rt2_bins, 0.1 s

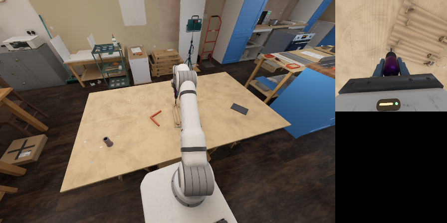R 749 -211 174, 1 -2 -100, -98 -19 0, 35. Base. Head -19 48. Camera -1 125 824, 63 -21 -74, -32 -95 0

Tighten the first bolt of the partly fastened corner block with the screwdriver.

0 128 128 127 128 128 128 254 128 128 128 128 128
